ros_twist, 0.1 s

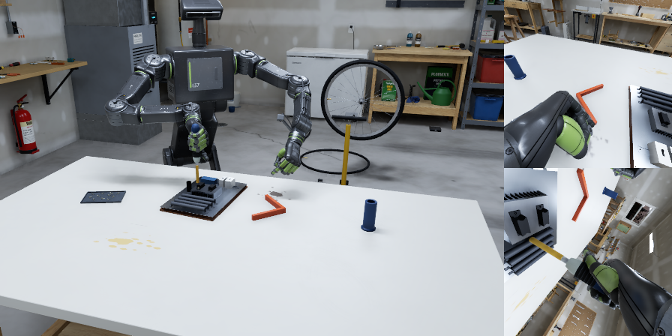R 588 -222 968, 61 -74 -29, 74 66 -14, 0, tips 64 97 77, 21 33 78, 6 30 67, -11 32 69, -27 38 70. L 638 95 857, -17 -61 -77, -98 15 10, 0, tips 21 -44 80, 17 -47 124, 6 -44 74, -10 -40 66, -22 -38 60. Base. Camera 2040 -587 1476, -86 36 -36, 39 92 0

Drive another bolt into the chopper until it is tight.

right_twist: {linear: {x: -0.023, y: 0.041, z: 0.053}, angular: {x: -0.02, y: -0.01, z: -0.13}}
right_gripper: {position: 0.000}
right_thumb: {thumb_x: 0.000, thumb_y: 0.000, thumb_z: 0.000}
right_index: {index_x: 0.000, index_y: 0.000, index_z: 0.000}
right_middle: {middle_x: 0.000, middle_y: 0.000, middle_z: 0.000}
right_ring: {ring_x: 0.000, ring_y: 0.000, ring_z: 0.000}
right_little: {little_x: 0.000, little_y: 0.000, little_z: 0.000}
left_twist: {linear: {x: 0.000, y: 0.000, z: 0.000}, angular: {x: 0.00, y: 0.00, z: 0.00}}
left_gripper: {position: 0.000}
left_thumb: {thumb_x: 0.000, thumb_y: 0.000, thumb_z: 0.000}
left_index: {index_x: 0.000, index_y: 0.000, index_z: 0.000}
left_middle: {middle_x: 0.000, middle_y: 0.000, middle_z: 0.000}
left_ring: {ring_x: 0.000, ring_y: 0.000, ring_z: 0.000}
left_little: {little_x: 0.000, little_y: 0.000, little_z: 0.000}
cmd_vel: {linear: {x: 0.000, y: 0.000}, angular: {z: 0.00}}
